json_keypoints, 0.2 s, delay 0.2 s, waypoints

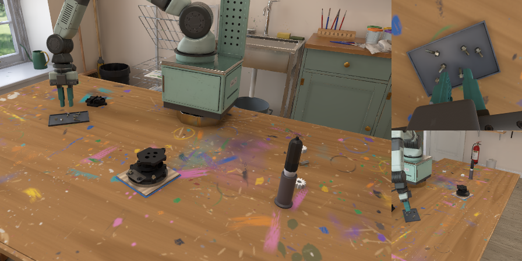R 263 -458 60, 19 13 -97, 57 -82 0, 21. Camera 1057 463 545, -80 -37 -47, -43 90 3
{"arm": {"points": [240.5, -473.5, 176.4, 251.5, -441.5, 59.5, 274.7, -474.9, 59.6]}}

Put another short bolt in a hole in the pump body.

{"arm": {"points": [234.6, -480.4, 164.4, 246.0, -448.5, 47.5, 269.2, -482.0, 47.7]}}
